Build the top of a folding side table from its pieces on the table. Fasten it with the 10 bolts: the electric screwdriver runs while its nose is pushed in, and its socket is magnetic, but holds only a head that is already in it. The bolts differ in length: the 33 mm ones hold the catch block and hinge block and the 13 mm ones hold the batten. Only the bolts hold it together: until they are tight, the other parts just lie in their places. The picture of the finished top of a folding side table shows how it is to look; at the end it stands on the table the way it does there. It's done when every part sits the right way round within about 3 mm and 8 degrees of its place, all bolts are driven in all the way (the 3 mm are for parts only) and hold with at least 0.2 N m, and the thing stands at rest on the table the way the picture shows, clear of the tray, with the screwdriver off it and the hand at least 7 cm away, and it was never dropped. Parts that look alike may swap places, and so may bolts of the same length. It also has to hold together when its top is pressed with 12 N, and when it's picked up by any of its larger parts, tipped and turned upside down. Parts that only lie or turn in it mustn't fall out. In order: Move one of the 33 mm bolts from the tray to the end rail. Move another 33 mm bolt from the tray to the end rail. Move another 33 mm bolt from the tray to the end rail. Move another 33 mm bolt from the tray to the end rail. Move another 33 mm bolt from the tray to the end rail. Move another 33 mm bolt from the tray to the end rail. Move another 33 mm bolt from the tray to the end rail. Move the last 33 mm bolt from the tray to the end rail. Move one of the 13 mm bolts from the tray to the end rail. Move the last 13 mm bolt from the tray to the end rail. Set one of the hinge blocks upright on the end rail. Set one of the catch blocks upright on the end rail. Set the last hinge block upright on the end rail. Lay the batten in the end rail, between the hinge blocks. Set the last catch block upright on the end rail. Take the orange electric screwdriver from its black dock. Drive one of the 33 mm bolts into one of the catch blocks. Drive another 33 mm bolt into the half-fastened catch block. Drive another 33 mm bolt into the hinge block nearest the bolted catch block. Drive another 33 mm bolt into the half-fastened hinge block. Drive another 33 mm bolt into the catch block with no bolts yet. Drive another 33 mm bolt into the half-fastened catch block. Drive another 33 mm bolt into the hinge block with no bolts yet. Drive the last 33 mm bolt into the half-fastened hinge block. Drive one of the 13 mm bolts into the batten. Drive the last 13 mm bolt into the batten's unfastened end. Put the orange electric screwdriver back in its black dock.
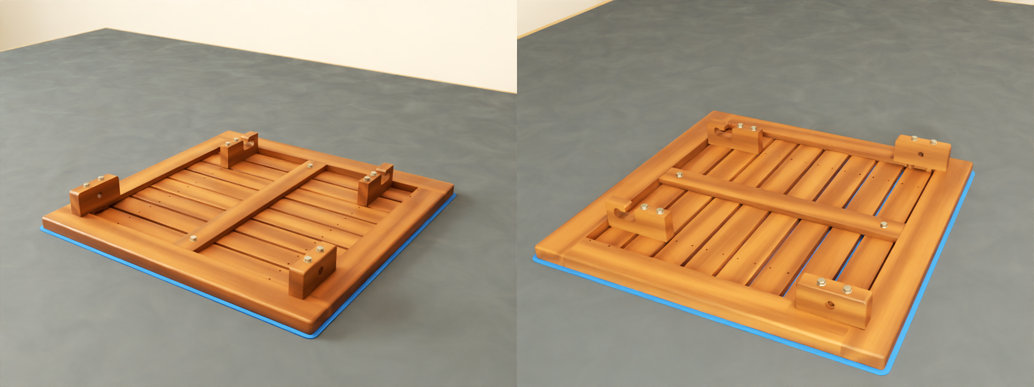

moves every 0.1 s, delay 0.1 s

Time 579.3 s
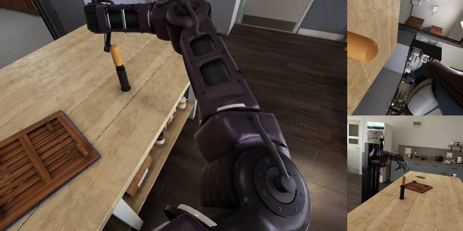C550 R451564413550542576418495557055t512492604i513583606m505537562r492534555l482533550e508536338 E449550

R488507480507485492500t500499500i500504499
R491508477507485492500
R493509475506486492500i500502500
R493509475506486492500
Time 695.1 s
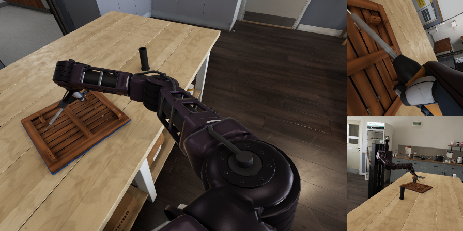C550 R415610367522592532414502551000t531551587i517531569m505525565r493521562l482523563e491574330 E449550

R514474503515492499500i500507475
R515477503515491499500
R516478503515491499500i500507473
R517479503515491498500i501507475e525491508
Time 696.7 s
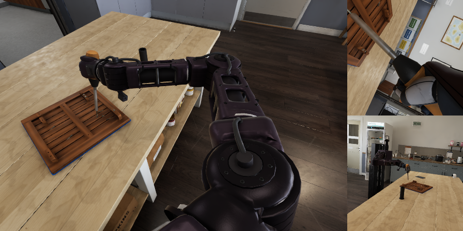C550 R435580371485533593401499484000t531551587i517531569m505525565r493521562l482523563e529565338 E449550

R508492496512488495500i500507473
R509492496512488495500
R507493495510488495500i500506474
R503495494508489495500i501507475
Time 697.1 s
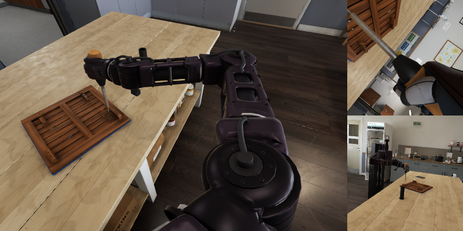C550 R438577370470518594406511468000t531551587i517531569m505525565r493521562l482523563e538562337 E449550

R500497494506491495500i500505474
R498498494505493496500
R498501495503495497500
R500505497i501507475
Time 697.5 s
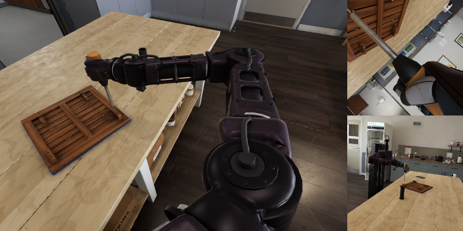C550 R437576368459512590412520457000t531551587i517531569m505525565r493521562l482523563e541560337 E449550

R500505499499499499500i501507473
R500502499
R500499498i500507474
Ri500505474
hold
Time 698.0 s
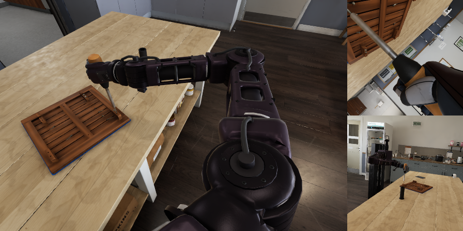C550 R437578367458512590413521456000t531551587i517531569m505525565r493521562l482523563e541560336 E449550

Ri500505475
Ri500507474
Ri500505474
hold
Ri500507473
Ri500505475
Ri501507475
R500500499i500505474
R500501500
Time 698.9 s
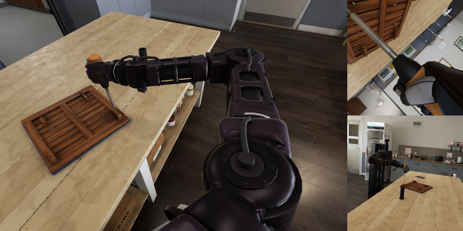C550 R437578367458512590413521456000t531551587i517531569m505525565r493521562l482523563e541560337 E449550

R500502501i500507475
R500501500m499514482
R499501499i501507473
R499501498t497512494i501507475
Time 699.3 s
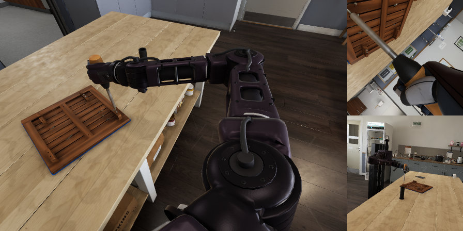C550 R437579368458512590413521456000t531551587i517531569m504525565r493521562l482523563e541560336 E449550

R500501498i500505474
Rt497512493i500507475
Rt497511494
Ri500507473m500514482
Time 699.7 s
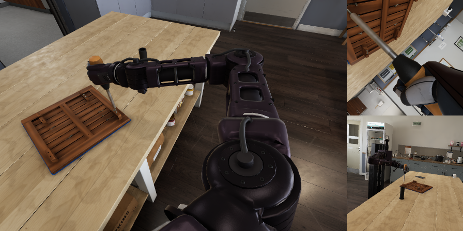C550 R437580368458512590413521456000t530550588i517531569m504525565r493521562l482523563e541561336 E449550

Rt497513492i501507475
Ri500505474
Rt497511493i501507475
hold
Rt498512492i500507473
Ri500507475
R500501499t498512493i500505474
R500503499i500507475
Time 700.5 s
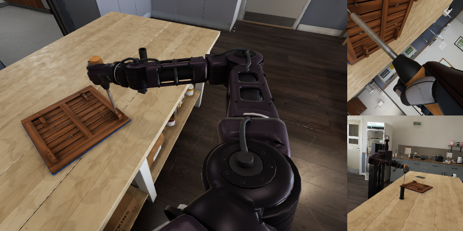C550 R437580368458512590413521456000t531551587i517531569m505525565r493521562l482523563e541561336 E449550

R500504498
R500504498t498510494i501507473
R500504498i501507475
R500505498t498512493i500505474
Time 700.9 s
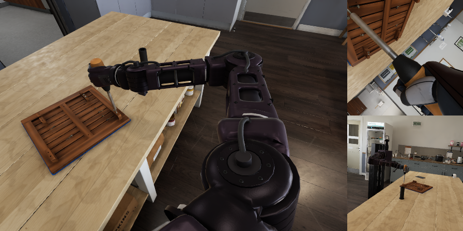C550 R437582368458512590413521456000t531551588i517531569m505525565r493521562l482523563e541562336 E449550

R500505498i500507475
R500504499
R500504499t497511494i501507473
R500504498i501507475
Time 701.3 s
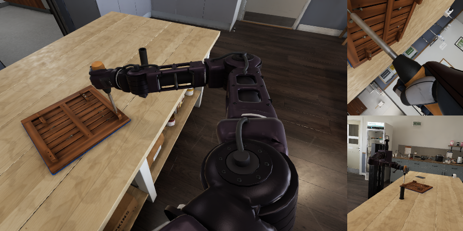C550 R437584368458512590413521456000t531551588i517531569m505525565r493521562l482523563e541563336 E449550

R500503498t498512492i500505474
R500501499i500507475
R500500499
Ri500507473
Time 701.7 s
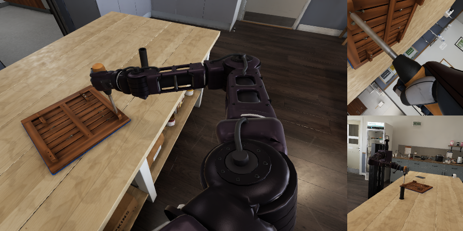C550 R437586368458512590413521456000t531551587i517531569m505525565r493521562l482523563e541564336 E449550

Ri501507475
Ri500505474
Ri501507475
hold
Ri500507473
Rt497510495i500507475
Rt497512493i500505474
R500500499i500507475
R500502499
R500503499t497510494i500507473
R500503499i501507475
R500503499i500505474
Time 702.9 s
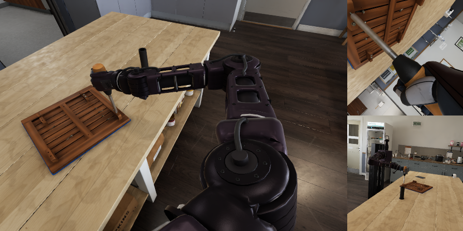C550 R437586368458512590413521456000t530551588i516531569m505525565r493521562l482523563e541564336 E449550

R500504499i501507475
hold
Ri501507473m500514482
R499504499i500507475
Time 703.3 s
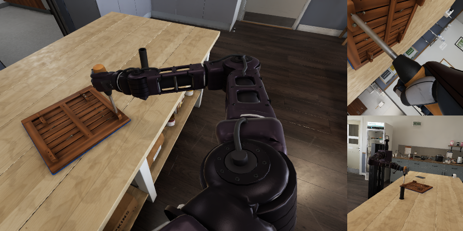C550 R437587368458513590413521456000t530551588i517531569m505525565r493521562l482523563e541564336 E449550

Rt498510494i500505474
Ri500507475
R500503499
R500504499i501507473
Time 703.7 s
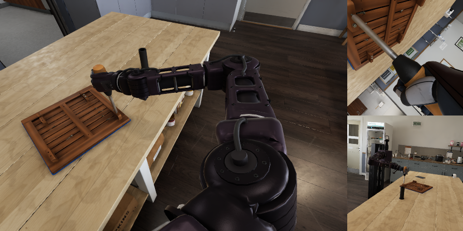C550 R437587368458513590413521456000t530551588i517531569m505525565r493521562l482523563e540564336 E449550

Ri501507475
Ri500505474
Ri500507475
R500504499
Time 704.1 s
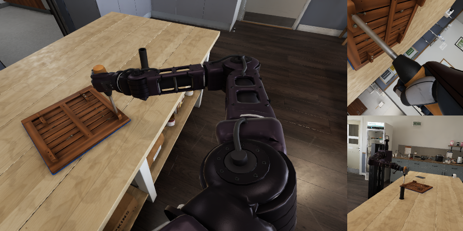C550 R437587368458513590413521456000t530551588i517531569m505525565r493521562l482523563e541565336 E449550

Ri501507473
Ri501507475
Ri500505474
R499504499i500507475
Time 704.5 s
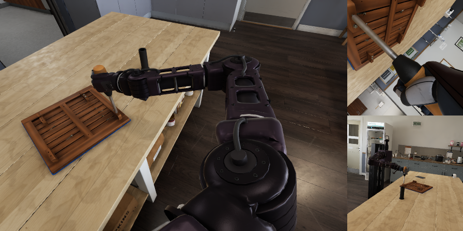C550 R437587368458513590413521456000t530551588i517531569m505525565r493521562l482523563e541565336 E449550

hold
R500504499i501507473
R500504499i501507475
Ri500505474
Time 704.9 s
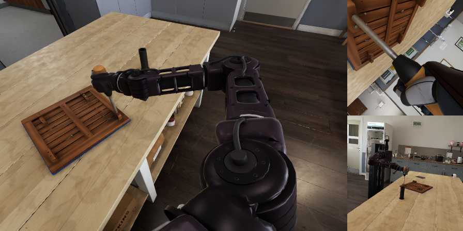C550 R437588368458513590413521456000t530551588i517531569m505525565r493521562l482523563e540565336 E449550

Ri500507475
R500504499
Ri501507473
R500504499t499510494i501507475
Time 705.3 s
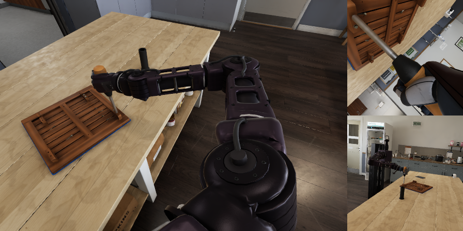C550 R437588368458513590413521456000t530551588i517531569m505525565r493521562l482523563e541565336 E449550

Ri500505474
R499505499i500507475
hold
Ri501507473r499514482
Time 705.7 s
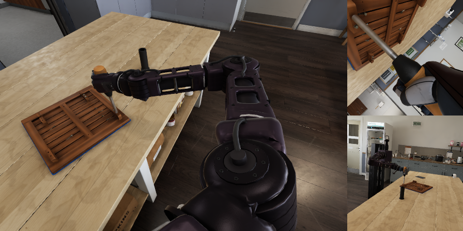C550 R437588368458512590413521456000t531551587i517531569m505525565r493521562l482523563e540565336 E449550

R500504499i501507475
Ri500505474
Ri500507475
R500504499
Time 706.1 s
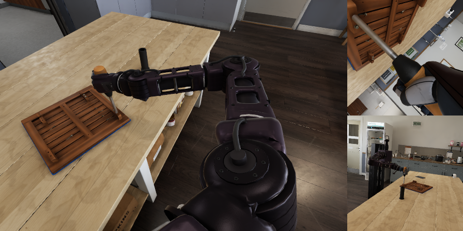C550 R437588368458513590413521456000t531551587i517531569m505525565r493521562l482523563e541565336 E449550

Ri501507473
R500505499i501507475
Ri500505474
Rt497510495i500507475r498514481
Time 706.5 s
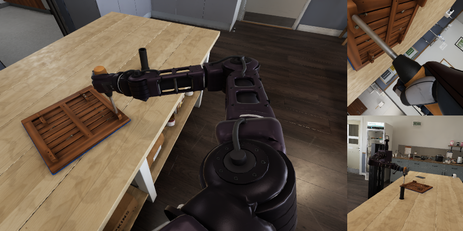C550 R437588368458512590413521456000t531551587i517531569m505525565r493521562l482523563e541565336 E449550

hold
Ri501507473
Ri501507475
Ri500505474
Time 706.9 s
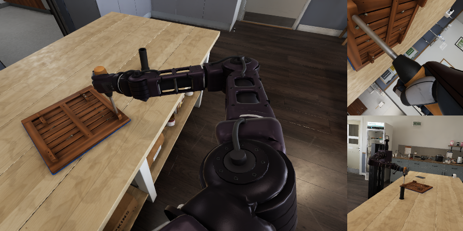C550 R437588368458513590413521456000t531550588i517531569m505525565r493521562l482523563e541565336 E449550

R499505498i500507475
hold
Ri501507473
Ri501507475
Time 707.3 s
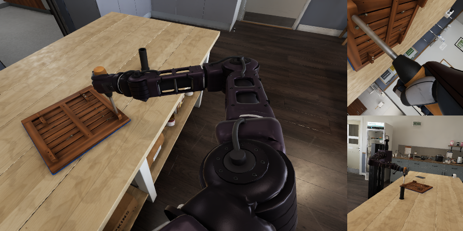C550 R437588368457512590413521455000t530550588i517531569m505525565r493521562l482523563e540565336 E449550

Ri500505474
Ri500505475
Ri500506474
Ri500507473
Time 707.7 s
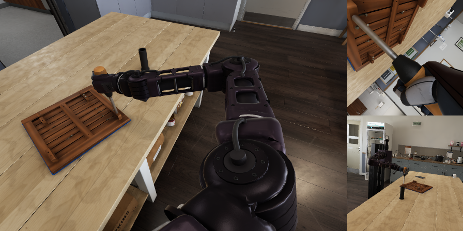C550 R437588368458513590413521456000t530550588i517531569m505525565r493521562l482523563e540565336 E449550

hold
Ri501507474
Ri501507473e503539489
Ri500505474
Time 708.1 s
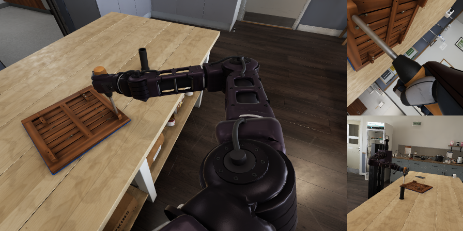C550 R437588368458512590413521456000t530550588i517531569m505525565r493521562l482523563e540569336 E449550

Rt498511493i500505475
Ri501507473
Ri501507475
Ri501507473
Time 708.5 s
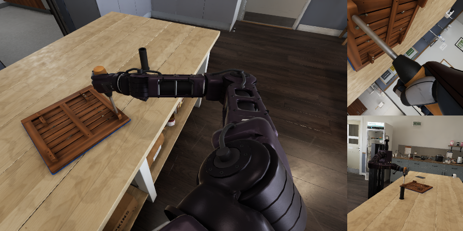C550 R437588368457513590413521456000t530550588i517531569m505525565r493521562l482523563e541574334 E449550

Ri500505474
hold
Rt498510494i500507473
hold
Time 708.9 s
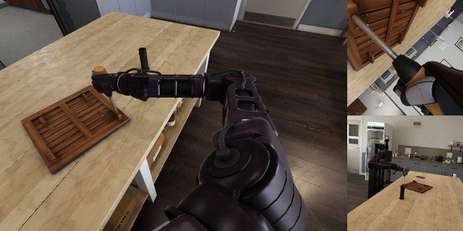C550 R437588368458512590413521456000t530550588i517531569m505525565r493521562l482523563e541574334 E449550

hold
Ri501507475
Rr499514481
Ri501507473
hold
Ri500507474
Ri500505474
Ri500506474
Ri500507475
Ri500507473
hold
Ri501507474
Ri501507473r498513480
